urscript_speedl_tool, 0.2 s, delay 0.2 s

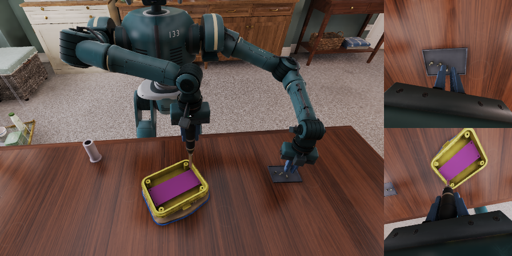R -7 469 462, 0 100 0, -100 0 -8, 30. L 376 658 470, 0 100 0, 97 0 -25, 12. Base. Camera 1462, 0 68 73, 100 0 0

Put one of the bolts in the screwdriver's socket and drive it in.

speedl(in_tool([0.000, 0.000, 0.000, 0.00, 0.00, 0.00]), a=5) # right
rq_move(255) # right
speedl(in_tool([0.000, 0.002, 0.002, 0.02, 0.00, 0.00]), a=5) # left
rq_move(228) # left
set_base([0.000, 0.000, 0.00])
